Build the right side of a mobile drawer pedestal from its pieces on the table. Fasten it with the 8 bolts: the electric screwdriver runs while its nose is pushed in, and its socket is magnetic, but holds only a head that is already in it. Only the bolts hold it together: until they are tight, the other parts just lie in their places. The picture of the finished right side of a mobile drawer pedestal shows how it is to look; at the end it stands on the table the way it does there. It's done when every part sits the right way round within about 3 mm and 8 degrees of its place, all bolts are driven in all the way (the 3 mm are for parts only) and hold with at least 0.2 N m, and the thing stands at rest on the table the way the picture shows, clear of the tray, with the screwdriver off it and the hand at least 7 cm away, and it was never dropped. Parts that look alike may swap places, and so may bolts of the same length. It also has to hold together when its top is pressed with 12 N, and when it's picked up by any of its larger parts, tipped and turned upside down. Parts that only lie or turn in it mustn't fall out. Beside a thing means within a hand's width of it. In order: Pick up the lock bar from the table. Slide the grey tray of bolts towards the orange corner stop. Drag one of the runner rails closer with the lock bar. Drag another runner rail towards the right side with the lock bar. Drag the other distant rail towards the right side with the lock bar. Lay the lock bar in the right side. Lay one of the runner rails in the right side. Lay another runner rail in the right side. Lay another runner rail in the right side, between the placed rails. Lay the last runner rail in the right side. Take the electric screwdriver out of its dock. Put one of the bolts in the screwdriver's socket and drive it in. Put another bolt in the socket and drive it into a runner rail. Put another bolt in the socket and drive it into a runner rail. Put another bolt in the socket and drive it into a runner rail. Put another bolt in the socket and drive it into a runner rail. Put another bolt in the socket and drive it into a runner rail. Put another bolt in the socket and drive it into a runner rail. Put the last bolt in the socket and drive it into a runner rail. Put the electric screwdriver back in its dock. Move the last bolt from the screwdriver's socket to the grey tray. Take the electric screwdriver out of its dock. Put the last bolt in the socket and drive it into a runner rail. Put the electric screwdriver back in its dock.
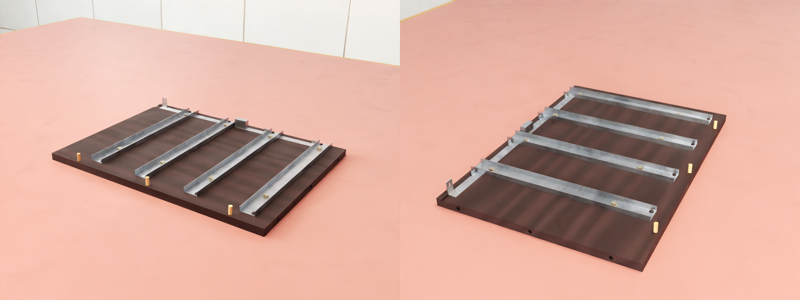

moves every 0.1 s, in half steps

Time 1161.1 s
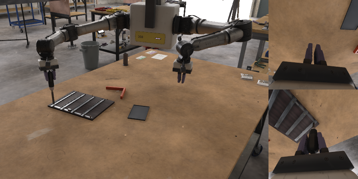C525 R387631561505599489413499451027e395586647 L565629555500600499406500534010e641563577

hold
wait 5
R500504500
R499502497
hold
R502502496
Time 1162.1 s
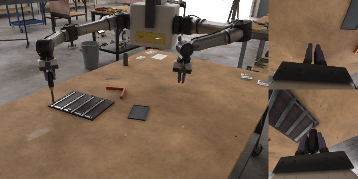C525 R387631561505599490413499451027e396586646 L565629555500600499406500534010e641563577

R503504499
R504504500
R505504503
R505504504
hold
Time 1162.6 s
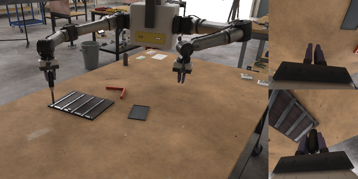C525 R387631561504599489413498451027e396586647 L565629555500600499406500534010e641563577

R500504504
hold
R496504505
R496504503
R495504502
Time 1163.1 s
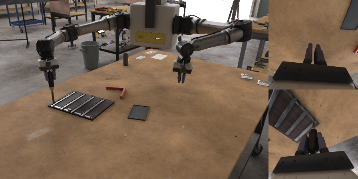C525 R387631561505599489413499451027e395587648 L565629555500600499406500534010e641563577

R496502498
R497502496
hold
R500504496
R501504498
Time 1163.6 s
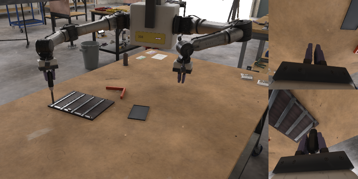C525 R386631561505599490413500451027e396586646 L565629555500600499406500534010e641563577

Re500494500
R504504502
R504506502
hold
hold
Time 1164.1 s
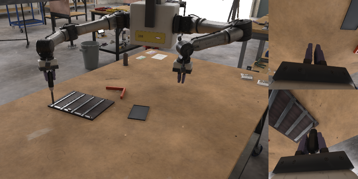C525 R386632561504599490413499451027e396586647 L565629555500600499406500534010e641563577

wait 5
R501502498
R499502497
R502502496
R504502497
R507502499
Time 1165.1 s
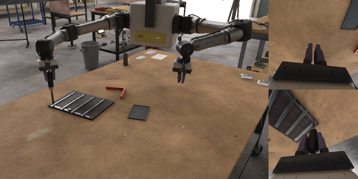C525 R386631561505599490413499451027e396585646 L565629555500600499406500534010e641563577

R508502502
hold
R505502504
R502502505
hold
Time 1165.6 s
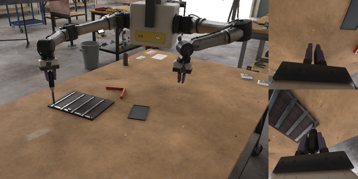C525 R388631561504599489413498451027e395586647 L565629555500600499406500534010e641563577

R497504505
R496504505
R494504504
R495502502
R496502498
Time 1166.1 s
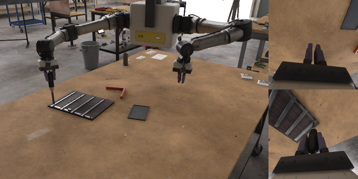C525 R387632562505599490413499451027e395586648 L565629555500600499406500534010e641563577

R498496495
R498496495
R500496496
hold
R501498498499500502500
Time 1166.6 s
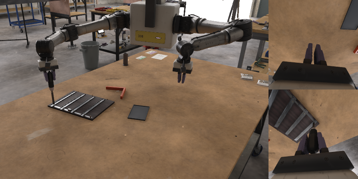C525 R386632561505599490413500451027e396586646 L565629555500600499406500534010e641563577

R501500498
R500500500
R500500500
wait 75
R500502500
R500504500
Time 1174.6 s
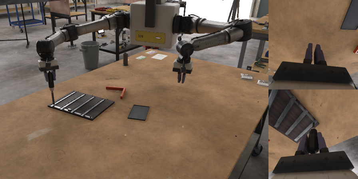C525 R387632561505599490413499451027e396586647 L565629555500600499406500534010e641563577

R500506500
R500508500
R500510500
R502510501
R503512499
